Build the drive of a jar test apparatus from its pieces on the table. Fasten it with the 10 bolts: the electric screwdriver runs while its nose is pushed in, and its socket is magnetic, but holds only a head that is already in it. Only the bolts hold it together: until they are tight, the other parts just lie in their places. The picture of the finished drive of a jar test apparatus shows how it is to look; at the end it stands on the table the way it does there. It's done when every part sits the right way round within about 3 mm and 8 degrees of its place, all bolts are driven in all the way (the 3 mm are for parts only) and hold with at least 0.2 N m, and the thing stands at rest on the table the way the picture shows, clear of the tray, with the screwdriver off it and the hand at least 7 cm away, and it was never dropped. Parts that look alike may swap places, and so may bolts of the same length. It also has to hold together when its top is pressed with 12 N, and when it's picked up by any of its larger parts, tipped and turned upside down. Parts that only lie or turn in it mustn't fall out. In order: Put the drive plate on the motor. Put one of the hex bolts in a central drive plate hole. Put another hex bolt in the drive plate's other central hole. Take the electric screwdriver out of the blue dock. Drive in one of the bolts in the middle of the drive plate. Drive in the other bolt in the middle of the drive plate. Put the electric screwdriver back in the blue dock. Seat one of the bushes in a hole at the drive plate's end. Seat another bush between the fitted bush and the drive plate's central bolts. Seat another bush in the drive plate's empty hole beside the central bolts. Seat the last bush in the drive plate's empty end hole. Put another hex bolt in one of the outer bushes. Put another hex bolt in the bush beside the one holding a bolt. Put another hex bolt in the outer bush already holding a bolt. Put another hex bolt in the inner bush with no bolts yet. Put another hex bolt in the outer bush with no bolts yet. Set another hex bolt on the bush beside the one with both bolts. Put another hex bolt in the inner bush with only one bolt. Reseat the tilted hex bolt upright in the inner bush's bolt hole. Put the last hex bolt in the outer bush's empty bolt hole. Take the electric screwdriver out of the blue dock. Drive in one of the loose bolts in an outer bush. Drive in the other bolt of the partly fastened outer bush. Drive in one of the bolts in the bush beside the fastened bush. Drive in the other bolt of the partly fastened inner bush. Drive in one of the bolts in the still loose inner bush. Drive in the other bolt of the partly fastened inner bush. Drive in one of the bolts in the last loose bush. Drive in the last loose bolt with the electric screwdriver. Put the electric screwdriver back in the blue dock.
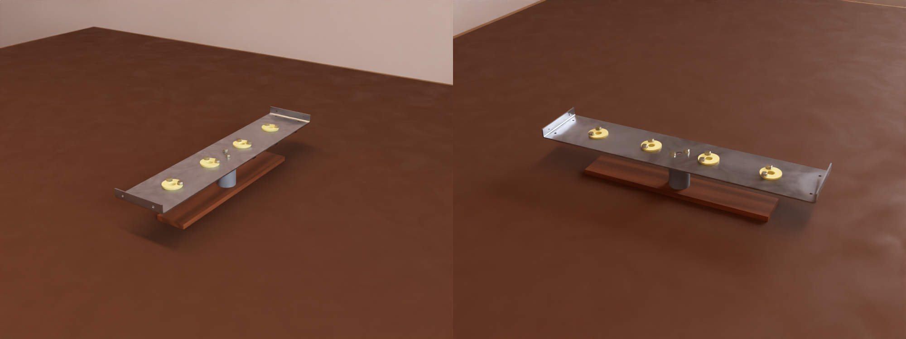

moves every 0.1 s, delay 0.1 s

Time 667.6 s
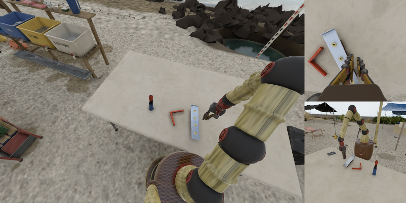C558 R611718348485599500589513456010e593557307

R535502481502481498500
R536503481502481498500
R535502482502482498500
R533501482502482497500
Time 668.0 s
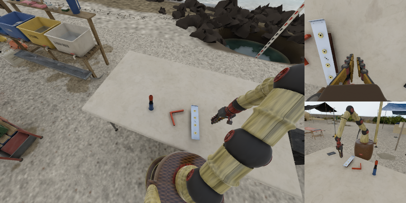C558 R627720341487599499598513483010e602559302

R533502482502481497500
R535502482502481497500
R536502481502481498500
R536501481502482498500
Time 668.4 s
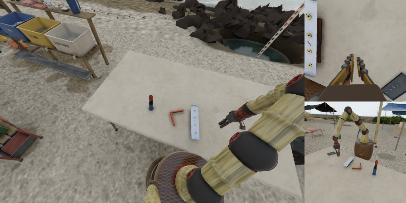C558 R642721333490599500599510511010e610561298

R536501480501482497500
R535502480501481497500
R535503481501481497500
R536503482501482498500
